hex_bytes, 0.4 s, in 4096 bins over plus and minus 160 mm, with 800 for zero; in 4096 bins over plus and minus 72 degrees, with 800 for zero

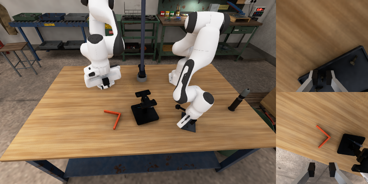R -188 491 562, -1 100 -1, 88 1 48, 28. L 334 751 495, -19 98 11, 74 7 67, 16. Camera 770, 1 69 72, 100 -1 0

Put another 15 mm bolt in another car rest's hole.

800800800800800800A6A8017FE80E800800800DB2
